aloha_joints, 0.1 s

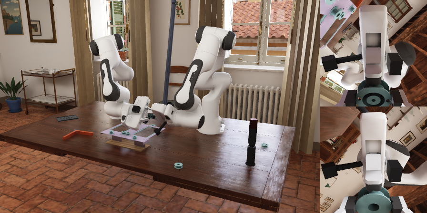R joints 14 33 26 116 117 61 -113, 498 161 209, 0 100 0, -71 0 71, 40. L joints -37 21 33 139 81 81 -21, 498 180 209, -1 -100 0, 70 -1 71, 40. Camera 1797 916 669, -85 -45 -27, -46 89 -1
[-0.642, 0.370, 0.584, 2.425, 1.408, 1.421, -0.363, 0.50, 0.249, 0.581, 0.457, 2.022, 2.037, 1.057, -1.975, 0.50]

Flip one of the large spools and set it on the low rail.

[-0.643, 0.369, 0.584, 2.425, 1.408, 1.422, -0.363, 0.68, 0.248, 0.581, 0.457, 2.022, 2.037, 1.057, -1.975, 0.44]
